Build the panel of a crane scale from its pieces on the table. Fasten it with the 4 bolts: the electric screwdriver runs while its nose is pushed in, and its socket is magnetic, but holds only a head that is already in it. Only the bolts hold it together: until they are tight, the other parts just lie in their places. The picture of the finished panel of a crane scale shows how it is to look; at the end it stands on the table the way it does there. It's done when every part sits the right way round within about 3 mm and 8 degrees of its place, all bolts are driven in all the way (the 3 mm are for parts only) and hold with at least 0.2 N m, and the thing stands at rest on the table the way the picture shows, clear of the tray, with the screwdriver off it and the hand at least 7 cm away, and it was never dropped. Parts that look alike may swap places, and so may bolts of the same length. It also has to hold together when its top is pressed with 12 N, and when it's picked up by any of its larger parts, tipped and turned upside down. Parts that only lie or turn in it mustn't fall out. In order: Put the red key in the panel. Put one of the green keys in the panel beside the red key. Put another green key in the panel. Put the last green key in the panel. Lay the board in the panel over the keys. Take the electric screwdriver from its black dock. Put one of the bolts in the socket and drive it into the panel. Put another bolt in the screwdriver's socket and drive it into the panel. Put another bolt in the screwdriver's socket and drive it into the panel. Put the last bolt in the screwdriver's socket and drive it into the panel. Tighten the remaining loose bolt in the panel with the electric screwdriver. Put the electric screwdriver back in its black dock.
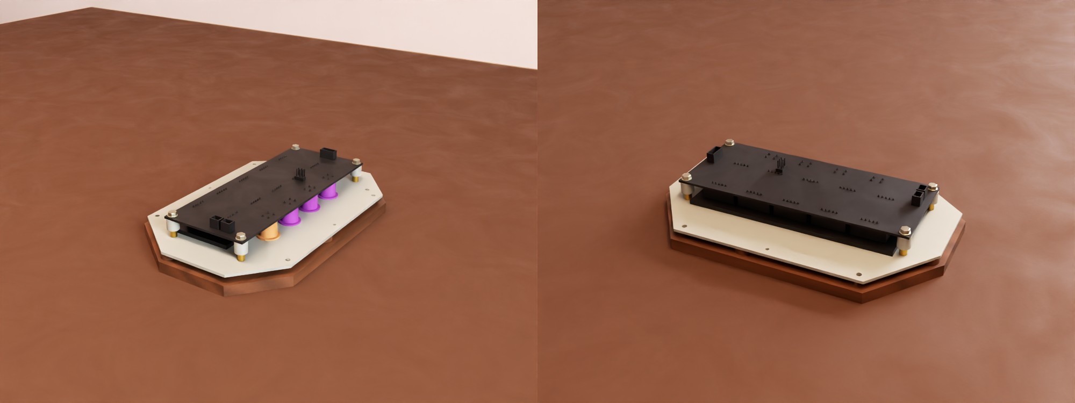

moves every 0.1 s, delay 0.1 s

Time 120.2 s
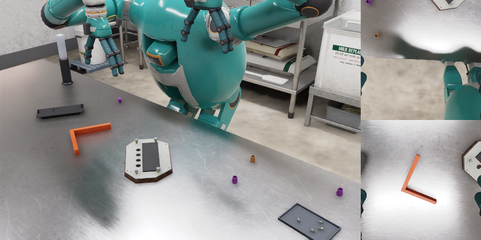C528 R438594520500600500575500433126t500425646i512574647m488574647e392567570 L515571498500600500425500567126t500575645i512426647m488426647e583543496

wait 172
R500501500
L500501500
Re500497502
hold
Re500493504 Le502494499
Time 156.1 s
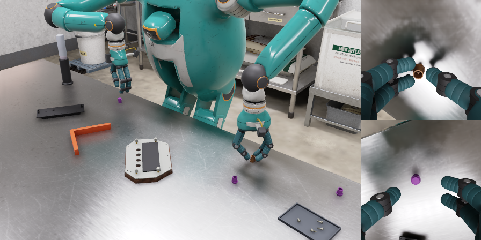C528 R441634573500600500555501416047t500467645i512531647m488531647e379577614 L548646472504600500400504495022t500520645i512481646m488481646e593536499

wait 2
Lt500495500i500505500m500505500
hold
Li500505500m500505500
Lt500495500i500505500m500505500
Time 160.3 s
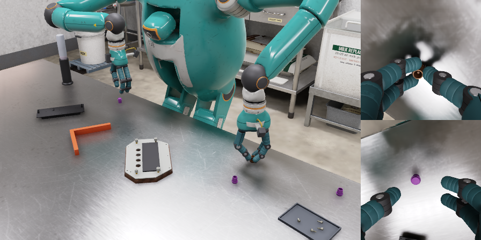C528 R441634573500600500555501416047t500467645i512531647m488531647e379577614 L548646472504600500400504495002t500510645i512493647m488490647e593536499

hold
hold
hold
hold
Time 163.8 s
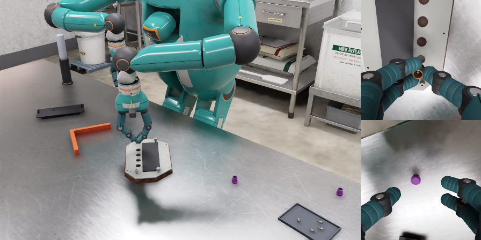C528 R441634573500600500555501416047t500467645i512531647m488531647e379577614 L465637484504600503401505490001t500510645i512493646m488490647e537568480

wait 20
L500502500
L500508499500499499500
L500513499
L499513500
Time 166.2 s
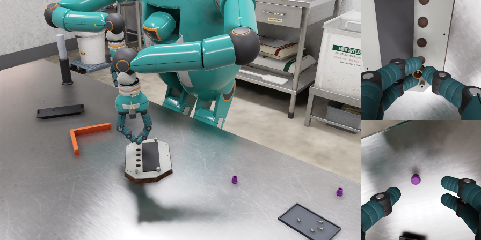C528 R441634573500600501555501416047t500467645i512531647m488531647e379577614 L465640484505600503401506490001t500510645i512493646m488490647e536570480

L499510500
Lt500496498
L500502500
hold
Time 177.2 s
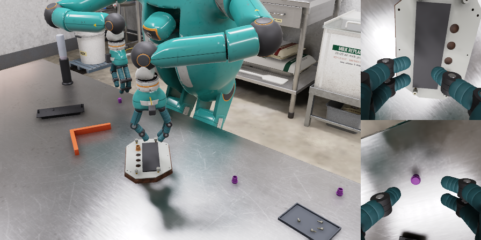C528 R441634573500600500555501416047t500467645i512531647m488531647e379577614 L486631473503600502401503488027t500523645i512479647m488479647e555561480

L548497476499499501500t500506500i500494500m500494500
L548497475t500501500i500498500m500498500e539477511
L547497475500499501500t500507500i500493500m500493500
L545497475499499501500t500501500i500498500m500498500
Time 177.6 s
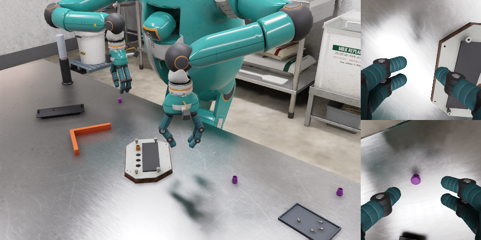C528 R441634573500600500555501416047t500467645i512531647m488531647e379577614 L504629463501600501401502486034t500526645i512475647m488475647e572552484

L544500476t500506500i500494500m500494500
L543502477t500501500i500499500m500499500
L540507480t500504500i500496500m500496500
L536511482499499501500
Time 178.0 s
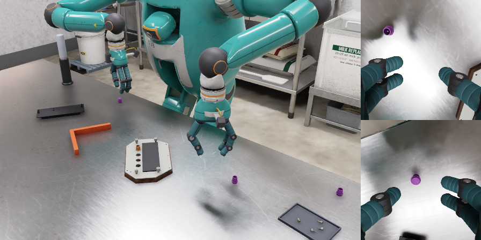C528 R441634573500600500555501416047t500467645i512531647m488531647e379577614 L522630453501600500401501486042t500530645i512471647m488471647e582546489

L529511486
L521508489500500500500
L512505494
L504502497
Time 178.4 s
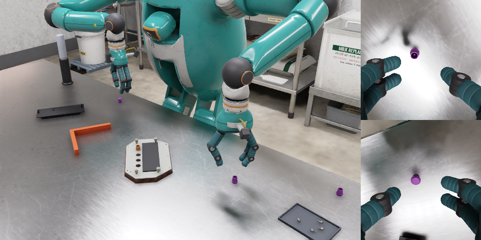C528 R441634573500600500555501416047t500467645i512531647m488531647e379577614 L531634448500600500401500486046t500532645i512469647m488469647e585545491

hold
hold
hold
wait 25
L501503500t500498500i500501500m500501500
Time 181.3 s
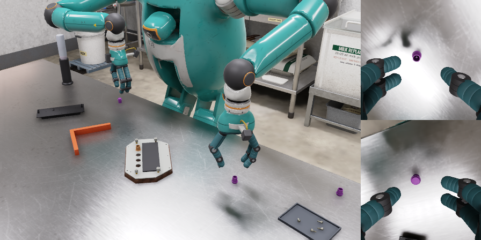C528 R441634573500600500555501416047t500467645i512531647m488531647e379577614 L531634448500600500401500486046t500532645i512469647m488469647e585545491

L501508499500500499500t500496499i500504499m500504499
L501513499500500497500t500491498i500508498m500507498
L501517499500500497500t500486496i500512497m500511497
L501518499500500498500t500489497m500509498
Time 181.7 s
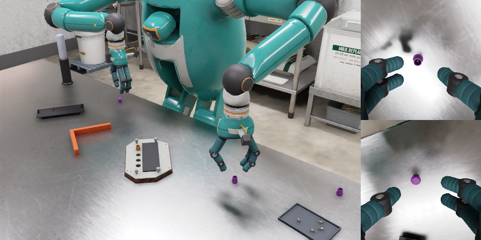C528 R441634573500600501555501416047t500467645i512531647m488531647e379577614 L532639448503600500401503486031t500524644i512476645m488475645e583549490

L501516499t500488497i500510498m500510498
L501512499500500499500t500491498i500509499m500509499
L500510500t500492499i500508499m500508499
L500508500t500494499i500507499m500507499
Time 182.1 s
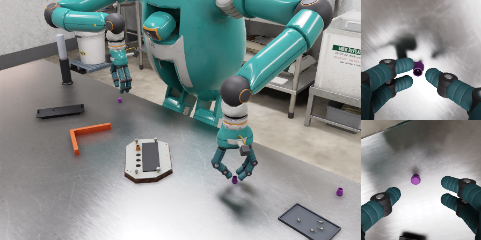C528 R441634573500600500555501416047t500467645i512531647m488531647e379577614 L532645448505600500401505486006t500511641i512488643m488487643e582552489

Lt500510505i500493503m500494503
Lt500512505m500491503
Lt500513505m500491504
Lt500505501m500496501
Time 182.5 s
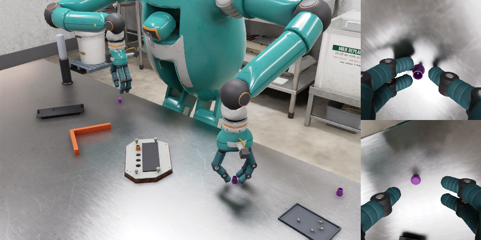C528 R441634573500600500555501416047t500467645i512531647m488531647e379577614 L532646448504600500401504486025t500522646i512481646m488479647e581553489

Lt500499500i500500501m500500501
Lt500494500i500505500m500506500
Lt500495500
Lt500495500i500506500m500506500
Lt500495500i500505500m500506500
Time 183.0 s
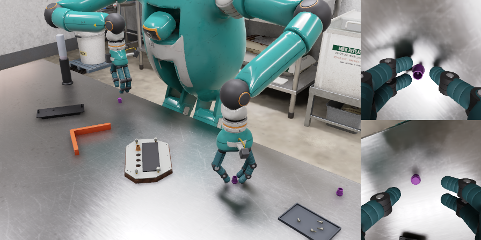C528 R441634573500600500555501416047t500467645i512531647m488531647e379577614 L532646448504600500401504486016t500517646i512484647m488484647e581553489

Lt500495500i500505500m500506500
Lt500495500i500506500m500506500
Lt500495500i500505500m500506500
Lt500499500i500505500m500502499
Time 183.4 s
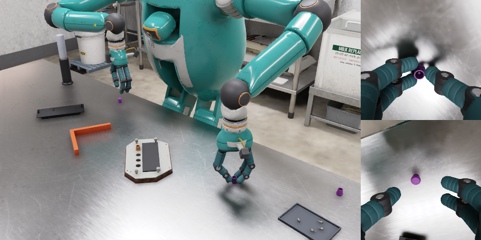C528 R441634573500600500555501416047t500467645i512531647m488531647e379577614 L532646448504600500401504486005t500512646i512490647m488489647e581553489

Lt500498499i500501499m500503498
Lt500496498i500502499m500505498
hold
hold
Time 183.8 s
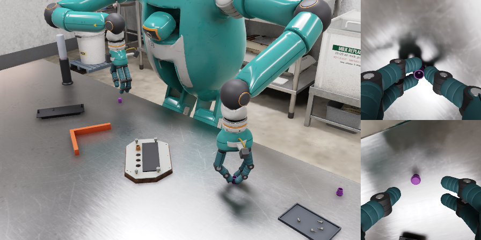C528 R441634573500600501555501416047t500467645i512531647m488531647e379577614 L532646448504600500401504486003t500511646i512493646m488490647e581553489

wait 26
Lm500505498
hold
L500499501
L500493501
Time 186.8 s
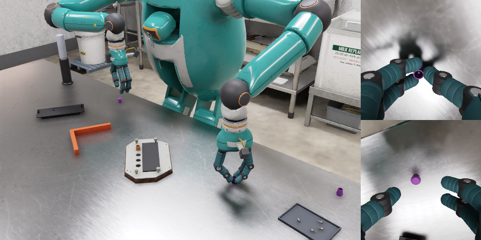C528 R441634573500600501555501416047t500467645i512531647m488531647e379577614 L532646448504600500401504486002t500511645i512493646m488491647e581553489

L499484500
L492474503i500502499
L482469507500501500500
L469477513
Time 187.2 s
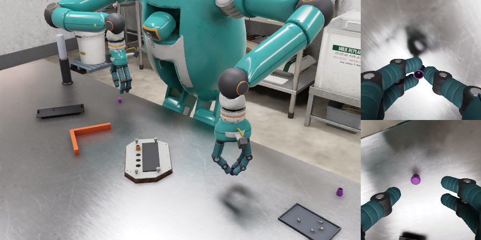C528 R441634573500600500555501416047t500467645i512531647m488531647e379577614 L528636449504600500401504486002t500511645i512494646m488491647e582549489

L458488517500501499500
L452496521500501499500i500501500e476512487
L451497522
L451497522500501500500
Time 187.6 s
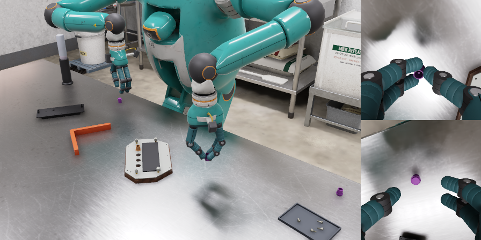C528 R441634573500600501555501416047t500467645i512531647m488531647e379577614 L507632459505600499401505488002t500511645i512494646m488491647e573553484

L452496521500501500500
L453496520
L453497519500501500500
L455501518
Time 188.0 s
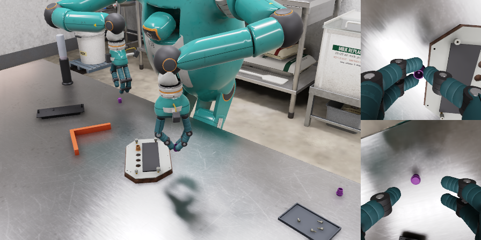C528 R441634573500600501555501416047t500467645i512531647m488531647e379577614 L489631467505600499401505489002t500511645i512494646m488491647e558560480

L457504518499501500500
L460508517
L464510515
L472510512
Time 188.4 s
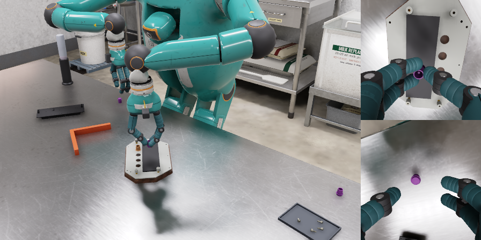C528 R441634573500600501555501416047t500467645i512531647m488531647e379577614 L470635475506600499401506490002t500511645i512494646m488491647e542566479

L481508509
L490505504
Li500501499
L500500500
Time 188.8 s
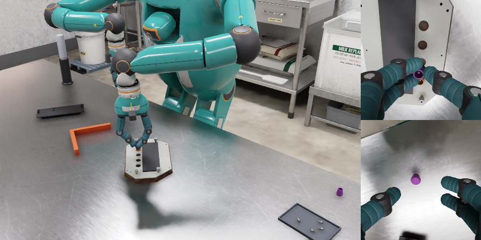C528 R441634573500600500555501416047t500467645i512531647m488531647e379577614 L466636476506600498401505490002t500511645i512494646m488491647e537568479

hold
hold
hold
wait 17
Li500500501
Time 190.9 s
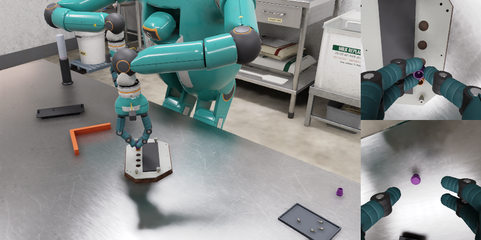C528 R441634573500600500555501416047t500467645i512531647m488531647e379577614 L466636476505600498401505490002t500511645i512494646m488491647e537568479

hold
L500501500
L500506501502500500500i500501499
L500512501503500501500
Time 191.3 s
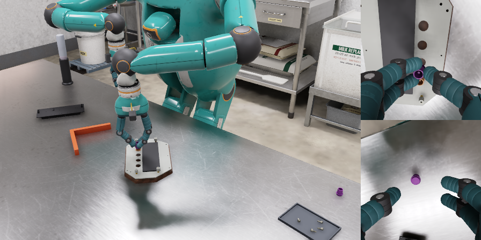C528 R441634573500600500555501416047t500467645i512531647m488531647e379577614 L466637477505600499401505490002t500511645i512494647m488491647e537569480

L500514501
L500512501501500501500
L500507501
hold
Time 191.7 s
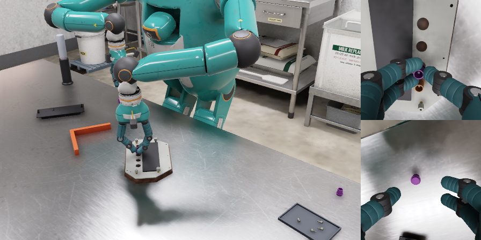C528 R441634573500600500555501416047t500467645i512531647m488531647e379577614 L466642477504600502401504490002t500511645i512494646m488491647e537571480

hold
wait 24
L499502500
L499503499
L500504499
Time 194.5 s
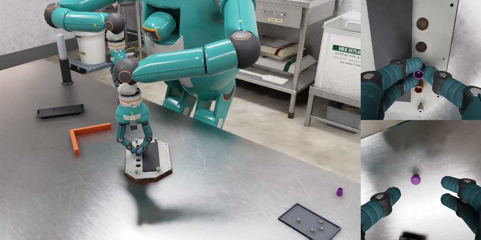C528 R441634573500600500555501416047t500467645i512531647m488531647e379577614 L466643477504600502401504490002t500511645i512494646m488491647e537571480

L500504500
hold
hold
hold
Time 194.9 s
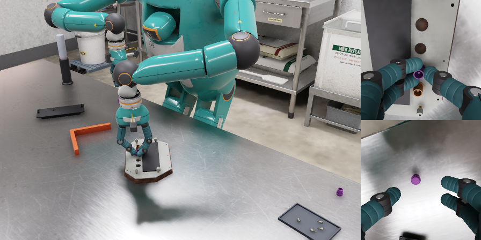C528 R441634573500600500555501416047t500467645i512531647m488531647e379577614 L466644477504600502401504490002t500511645i512494646m488491647e537572480

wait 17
Lt500498499m500502499
Lt500501500m500499500
Lt500502500i500498500m500498500
Lt500503500i500496500m500497500
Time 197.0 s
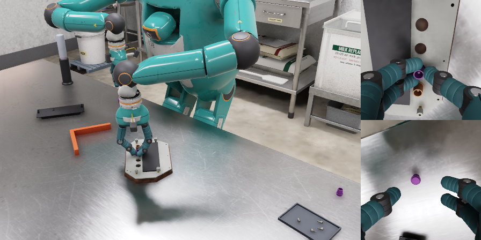C528 R441634573500600500555501416047t500467645i512531647m488531647e379577614 L466644477504600502401504490004t500512646i512494646m488489647e537572480

hold
Lm500498500
Lm500498500
Lm500498500
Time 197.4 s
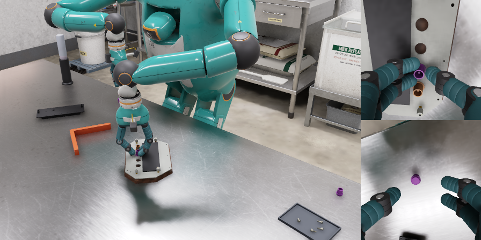C528 R441634573500600500555501416047t500467645i512531647m488531647e379577614 L466644477504600502401504490009t500514645i512490646m488487647e537572480

Lt500503500i500495500m500493500
L499498500i500494501m500493500
Lm500493500
L500499500
Lm500501500
Li500499500
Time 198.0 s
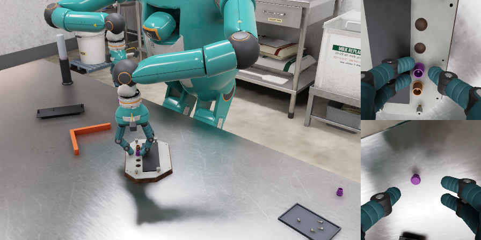C528 R441634573500600500555501416047t500467645i512531647m488531647e379577614 L466643477504600502401504490017t500517646i512484647m488483647e537572480

Lm500503500
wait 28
L500494500
L501486500t500501500i500499500m500499500
L509478497
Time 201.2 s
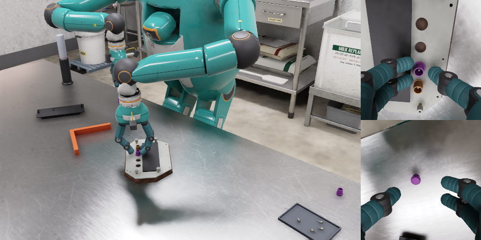C528 R441634573500600501555501416047t500467645i512531647m488531647e379577614 L466640477504600501401504490017t500517646i512484647m488484647e537570480

L521475493500499501500t500502500i500498500m500498500
L533481489t500502500e534480498
L543491487t500502500i500498500m500498500
L547497485t500502500i500498500m500498500
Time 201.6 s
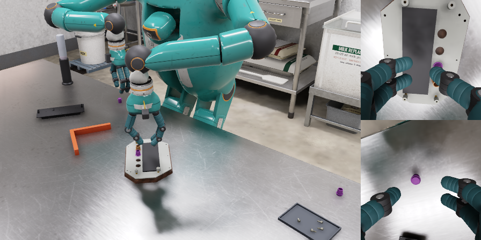C528 R441634573500600500555501416047t500467645i512531647m488531647e379577614 L479632473503600501401503489021t500520646i512482647m488482647e551563479

L548498484500499500500t500502500i500497500m500498500
L548498484t500502500m500498500
L547498484t500502500i500498500m500498500
L548497485t500502500i500498500m500497500
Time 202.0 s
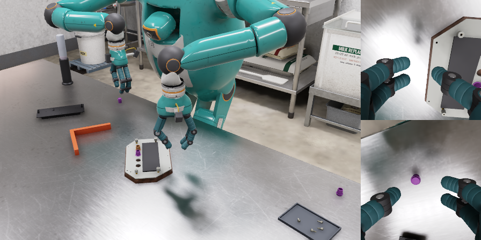C528 R441634573500600500555501416047t500467645i512531647m488531647e379577614 L499632466503600501401503488025t500522646i512479647m488479647e568556483

L550497486500500500500t500502500i500498500
L550498485t500503500i500497500m500497500
L549498484500499501500
L549498485t500503500i500497500m500497500
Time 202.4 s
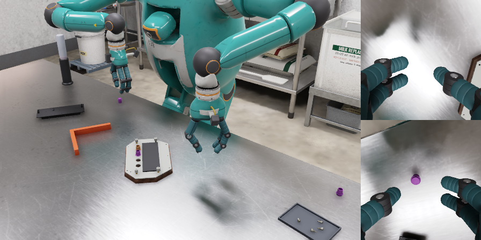C528 R441634573500600500555501416047t500467645i512531647m488531647e379577614 L521631459502600501401502488031t500525646i512476647m488476647e582546489

L550498486
L549498486t500502500i500497500m500497500
L548498485499500500500t500502500
L548498484t500503500i500497500m500498500
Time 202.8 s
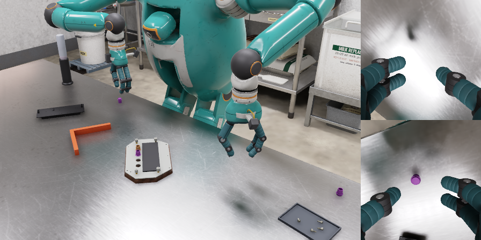C528 R441634573500600500555501416047t500467645i512531647m488531647e379577614 L542630453501600500401501487037t500527646i512474647m488473647e590537496

L548498484500499500500m500498500
L549499484t500503500i500498500m500498500
L549500484i500498500m500498500
L548500485499500501500t500502500i500498500m500497500
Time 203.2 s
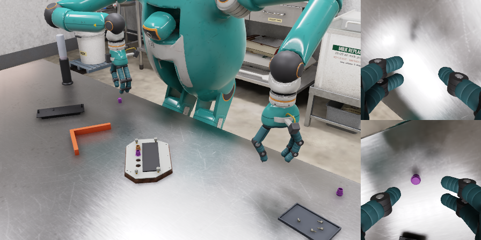C528 R441634573500600500555501416047t500467645i512531647m488531647e379577614 L563629445501600501401501486042t500530646i512471647m488471647e593532500

L547500486t500502500i500498500
L546502486500499500500i500498500
L544505487
L540508488
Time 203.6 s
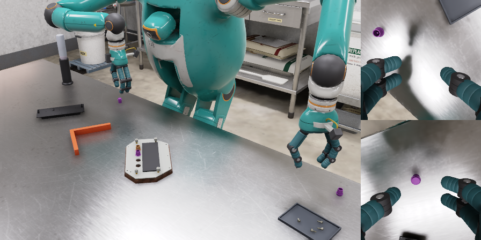C528 R441634573500600500555501416047t500467645i512531647m488531647e379577614 L582630439500600500401500485046t500532646i512469647m488469647e594532501

L535510489
L527510492
L519508494
L511504496
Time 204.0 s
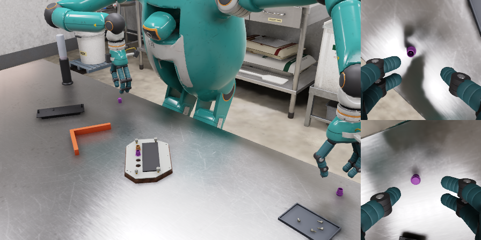C528 R441634573500600500555501416047t500467645i512531647m488531647e379577614 L595634435500600500401500486046t500532646i512469647m488469647e594537499

L504502499
hold
hold
hold
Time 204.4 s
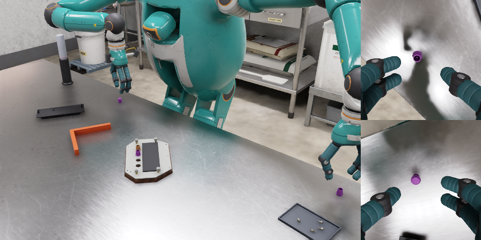C528 R441634573500600500555501416047t500467645i512531647m488531647e379577614 L595635435500600500401500485046t500532646i512469647m488469647e594538499

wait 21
L500502500t500498500i500501500m500501500
L501508499500500499500t500493499i500505499m500505499
L502513499500500498500t500489497i500509498m500509498
L501517498500500497500t500484495i500513497m500513497
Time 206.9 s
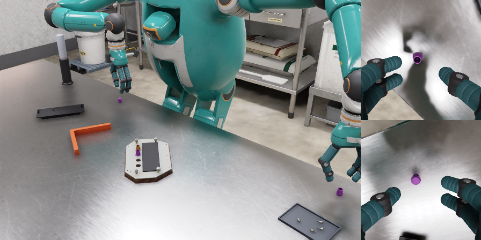C528 R441634573500600500555501416047t500467645i512531647m488531647e379577614 L596638435502600500401502485036t500526645i512473646m488473646e594540498

L501517498500500497500t500485495i500513497m500512497
L501515499t500489497i500510498m500510498
L501512499t500492499i500508499m500508499
L500510500t500494499i500506499m500507499
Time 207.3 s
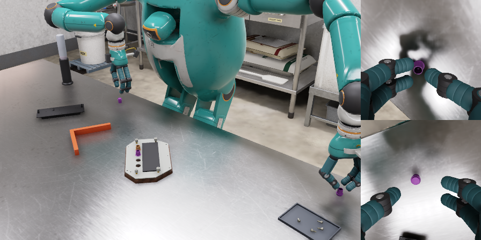C528 R441634573500600500555501416047t500467645i512531647m488531647e379577614 L596644434504600500401504485008t500511640i512486643m488486643e593545497

L500508500t500511505i500493503m500493503e497503497
Re499499502
Re500498503 Lt500513505i500492503m500490504
Lt500505501m500496501
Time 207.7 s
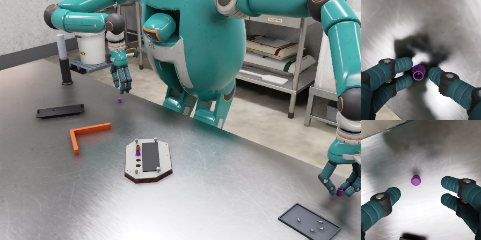C528 R441634573500600500555501416047t500467645i512531647m488531647e379578614 L596646434504600500401504486023t500521645i512480646m488480646e592546496

Lt500501501
hold
L500500500
L500500501
